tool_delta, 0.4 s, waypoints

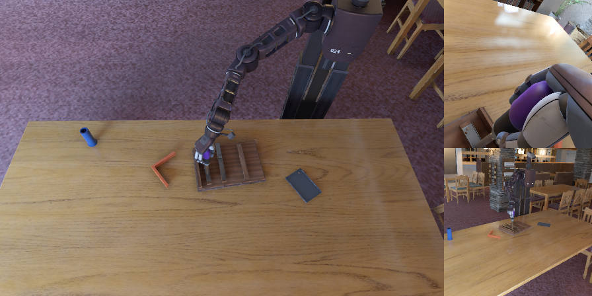R -47 1004 567, 9 99 -14, -80 -2 -60, 34, tips 13 14 104, 20 60 104, 6 62 105, -8 33 50, -18 34 45. Base. Camera 1180, 1 85 52, 100 -2 0

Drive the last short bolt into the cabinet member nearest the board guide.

R501500503500499499488t500511499i500498500m500496500r500501504l501499504 B500500500
